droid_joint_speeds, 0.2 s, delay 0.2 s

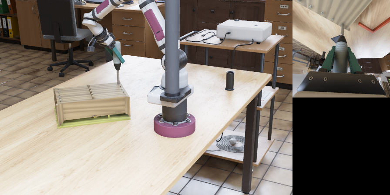R joints 1 24 101 -59 85 100, 349 -137 978, -20 -54 -82, 94 -34 0, 36. Camera -715 1460 1517, 47 -81 -35, -87 -49 -2

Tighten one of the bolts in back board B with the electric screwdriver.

[0.00, -0.07, -0.04, -0.02, 0.11, -0.11, 0.67]
